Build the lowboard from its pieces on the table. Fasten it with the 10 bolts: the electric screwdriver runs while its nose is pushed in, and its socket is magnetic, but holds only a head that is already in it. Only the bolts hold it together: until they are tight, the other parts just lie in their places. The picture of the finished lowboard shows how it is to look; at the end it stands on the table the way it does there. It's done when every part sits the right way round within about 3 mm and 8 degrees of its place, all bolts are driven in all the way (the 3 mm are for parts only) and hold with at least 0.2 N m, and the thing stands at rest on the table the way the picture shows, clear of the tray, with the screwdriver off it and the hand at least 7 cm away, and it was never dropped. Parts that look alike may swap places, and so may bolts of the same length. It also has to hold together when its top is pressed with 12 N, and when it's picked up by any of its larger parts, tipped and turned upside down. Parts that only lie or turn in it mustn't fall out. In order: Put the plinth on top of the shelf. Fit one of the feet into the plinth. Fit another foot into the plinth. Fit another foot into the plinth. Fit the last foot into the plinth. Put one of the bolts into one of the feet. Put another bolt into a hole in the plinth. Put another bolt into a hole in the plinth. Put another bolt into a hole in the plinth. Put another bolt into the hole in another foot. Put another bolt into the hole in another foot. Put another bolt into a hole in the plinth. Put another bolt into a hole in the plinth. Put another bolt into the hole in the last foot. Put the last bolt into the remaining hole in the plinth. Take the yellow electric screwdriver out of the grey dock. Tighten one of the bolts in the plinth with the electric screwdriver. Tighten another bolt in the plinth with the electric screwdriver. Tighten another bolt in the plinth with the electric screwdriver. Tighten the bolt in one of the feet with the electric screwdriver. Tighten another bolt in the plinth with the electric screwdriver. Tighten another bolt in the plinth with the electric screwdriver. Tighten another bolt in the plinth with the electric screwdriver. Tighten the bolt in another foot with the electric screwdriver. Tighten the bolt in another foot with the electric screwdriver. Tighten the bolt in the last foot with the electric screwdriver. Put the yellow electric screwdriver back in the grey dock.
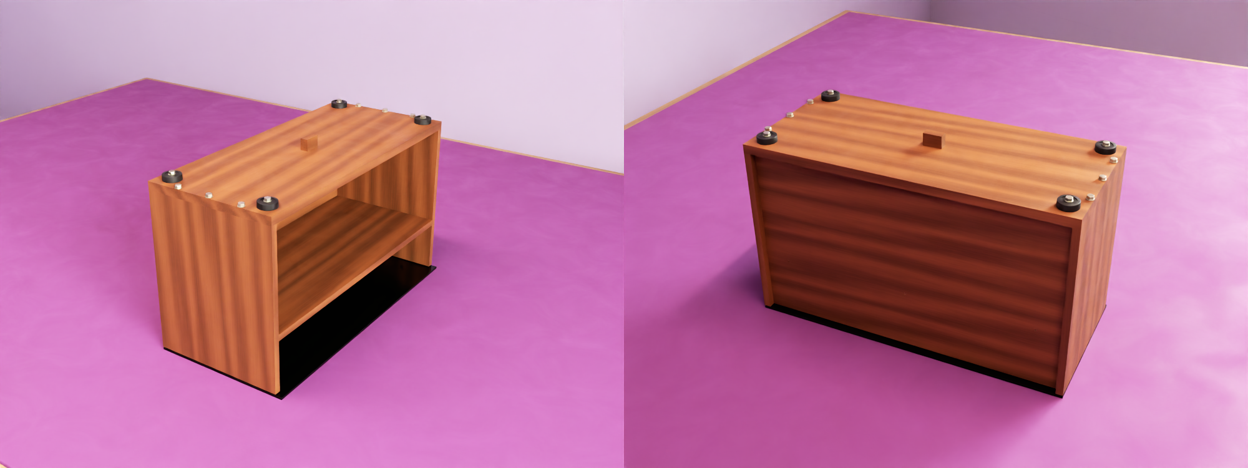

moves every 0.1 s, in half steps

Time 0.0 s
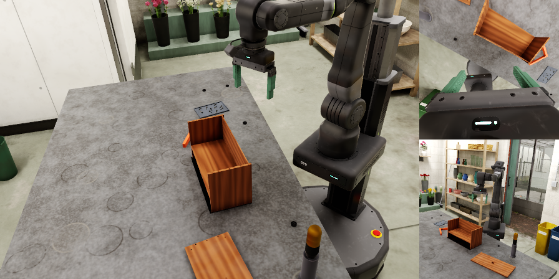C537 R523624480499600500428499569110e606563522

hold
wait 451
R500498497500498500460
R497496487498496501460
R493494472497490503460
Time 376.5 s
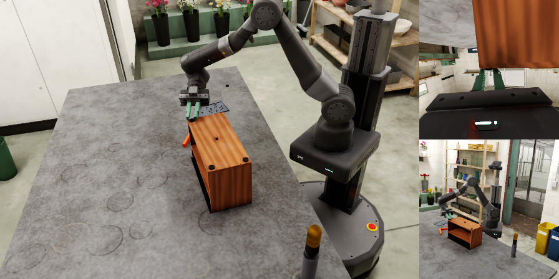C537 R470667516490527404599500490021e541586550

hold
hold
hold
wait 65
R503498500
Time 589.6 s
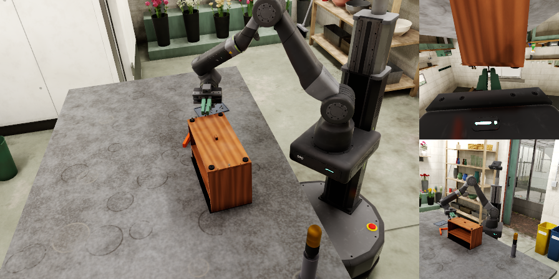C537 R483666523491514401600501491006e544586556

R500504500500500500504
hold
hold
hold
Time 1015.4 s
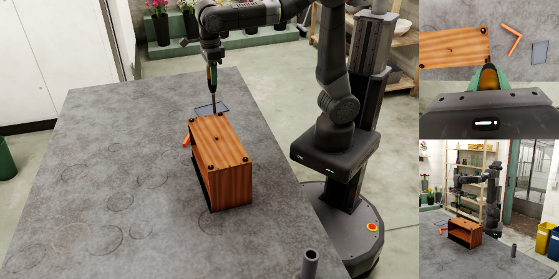C537 R492636526499600500474500597033e584565529

hold
hold
hold
hold
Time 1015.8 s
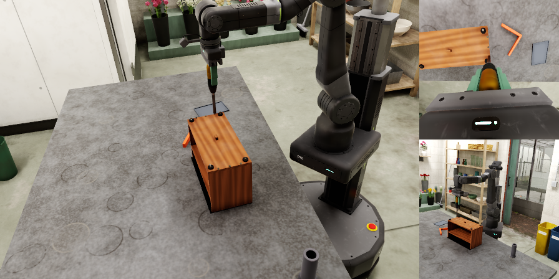C537 R492637526498600500474500596033e584565529

hold
hold
hold
hold
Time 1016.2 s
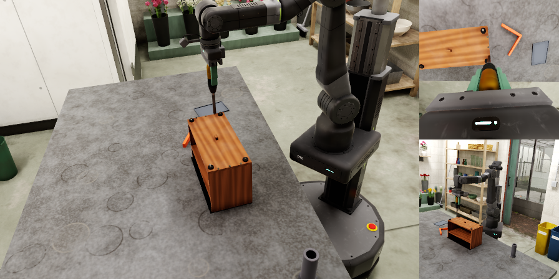C537 R492637526499600500474500596033e584565529

hold
hold
hold
hold
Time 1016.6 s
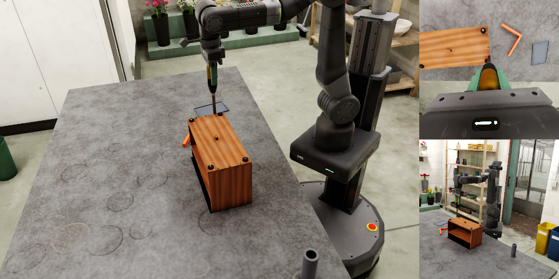C537 R492637526499600500474500596033e584565529

hold
hold
hold
hold
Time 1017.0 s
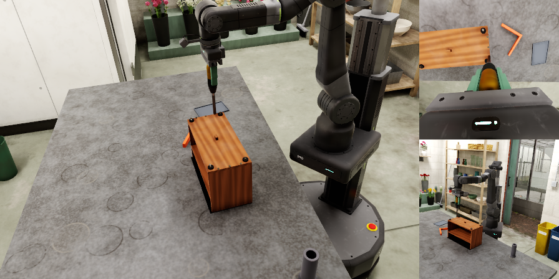C537 R492637526499600500474500596033e584565529

hold
hold
R502506499
hold
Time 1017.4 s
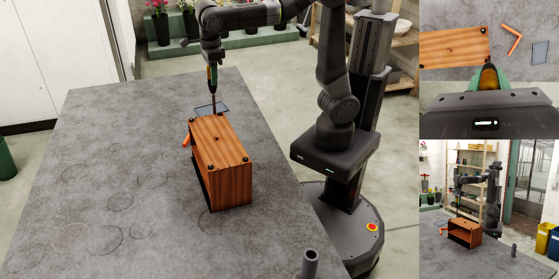C537 R492637526499600500474500597033e584565529

hold
hold
hold
hold
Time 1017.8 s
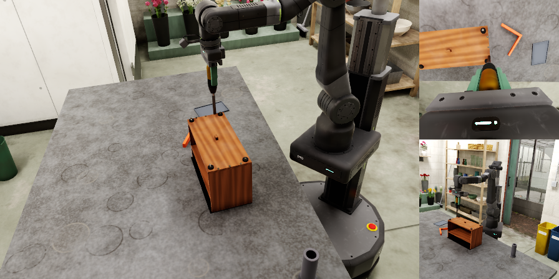C537 R492637526499600500474500596033e584565528

R502506499
hold
R502506499
hold
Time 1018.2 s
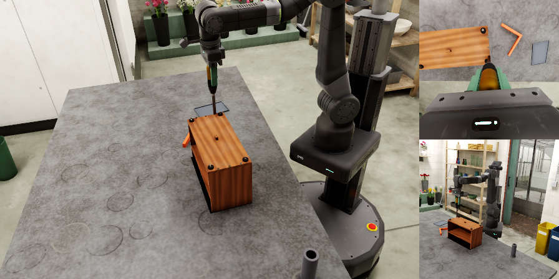C537 R492637526499600500474500597033e584565528

R502506499
hold
hold
hold
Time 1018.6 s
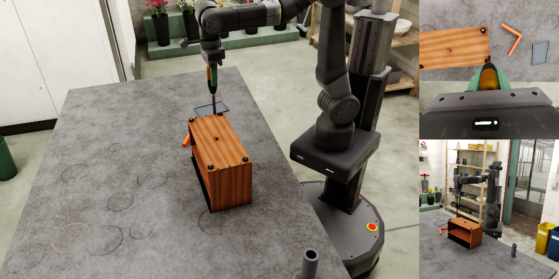C537 R492637526499600500474499597033e584565528

hold
hold
hold
hold
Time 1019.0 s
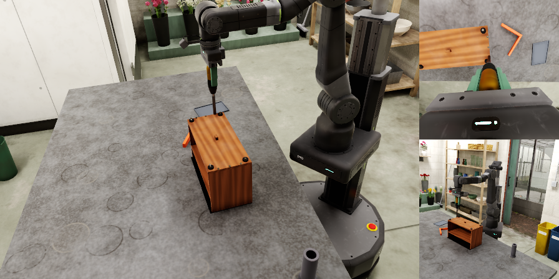C537 R492637526499600500474499596033e584565528

hold
hold
hold
hold
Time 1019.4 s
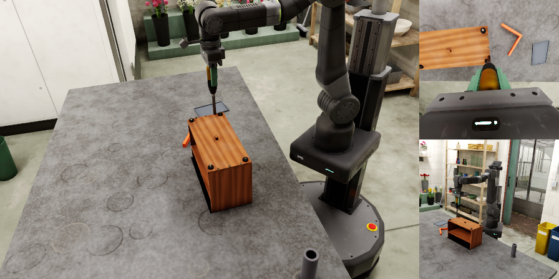C537 R492637526499600500474500597033e584565528

hold
hold
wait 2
R502506499
hold
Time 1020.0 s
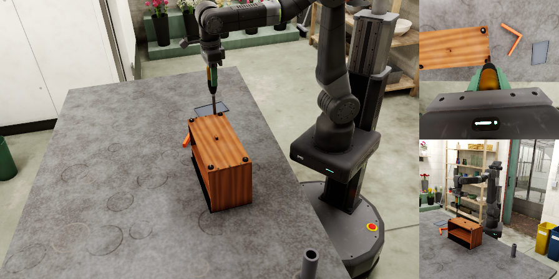C537 R492638526499600500474499597033e584565528

hold
hold
hold
hold
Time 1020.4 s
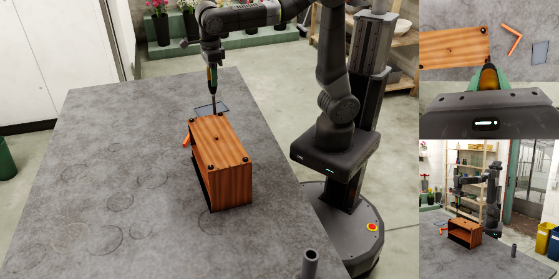C537 R492638526499600500474499596033e584565528

hold
R502506499
hold
hold
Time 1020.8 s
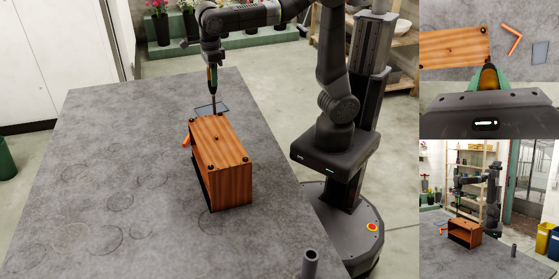C537 R492638526499600500474499596033e584565528

R503506497
hold
hold
R502506499
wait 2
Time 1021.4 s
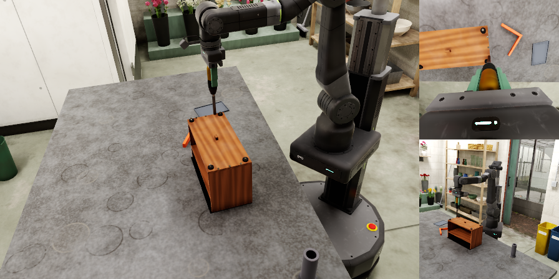C537 R492638526498600500474499596033e584565528

R502508499
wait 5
R500508497
hold
hold
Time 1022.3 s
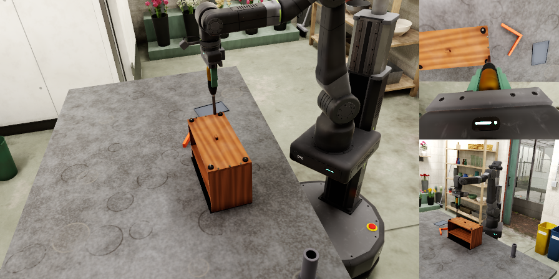C537 R492638526499600501474499596033e584565528

R502508499
hold
hold
hold
hold
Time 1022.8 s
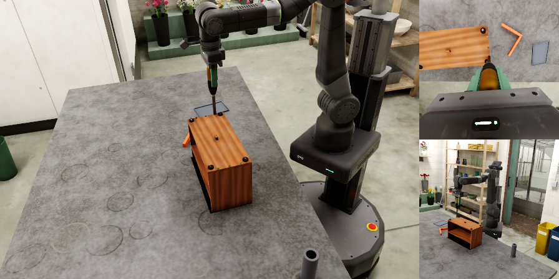C537 R492638526499600500474499596033e584565528

hold
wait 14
R502506499
R503498497
R503486497
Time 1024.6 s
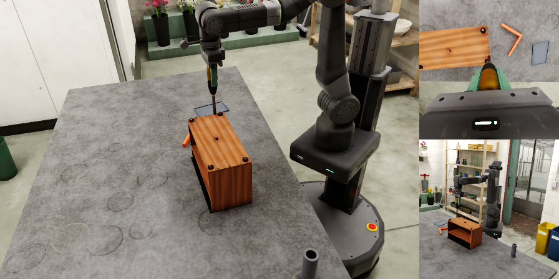C537 R492638526498600500474499597033e584565528

R503474497
R503466497
R503474497
hold
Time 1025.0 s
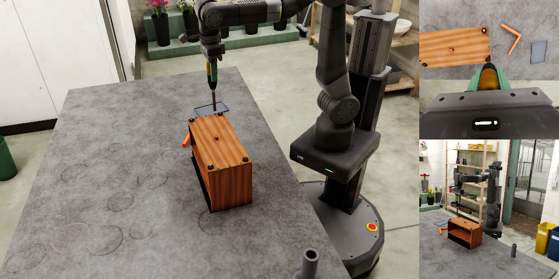C537 R492633525499600500474500597033e585565529

hold
R501498502
hold
R503498500
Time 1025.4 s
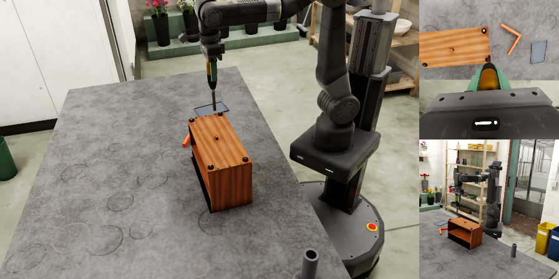C537 R492633525499600500474500597033e584565529

hold
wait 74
R506496498
R517498496
R525498495
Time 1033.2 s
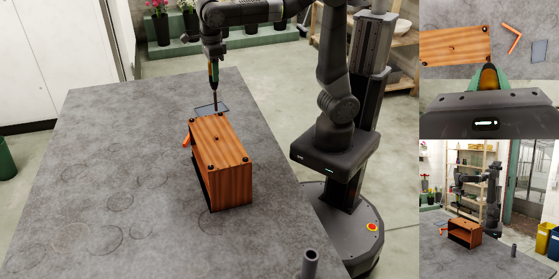C537 R493633525499600500474500597033e586565529

R526500497
R519502498
R512500498
R504498499
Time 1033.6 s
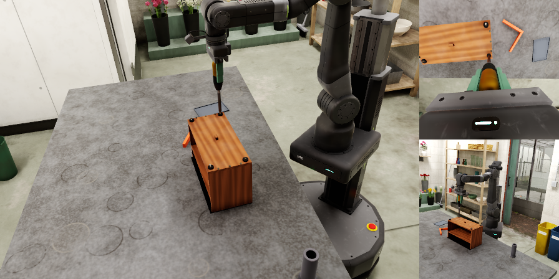C537 R497633524499600500474500597033e589564529

hold
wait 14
R500500500
hold
R502500499
